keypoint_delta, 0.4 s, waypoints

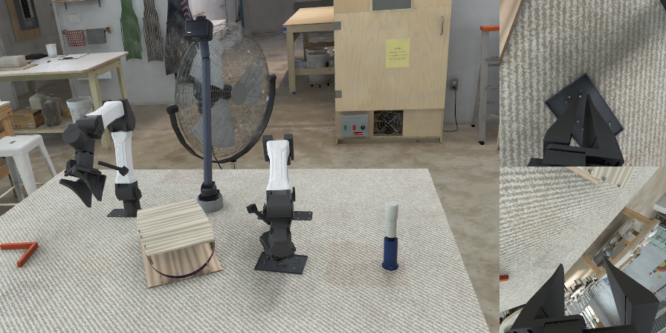R -533 625 1370, -1 71 -71, 70 -50 -51, 69. L -8 813 1323, -13 92 37, 88 -7 46, 14. Camera 852, -3 37 93, 100 8 0

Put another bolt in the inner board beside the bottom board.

R500500500500500500500500500 L501509499499501501499501501
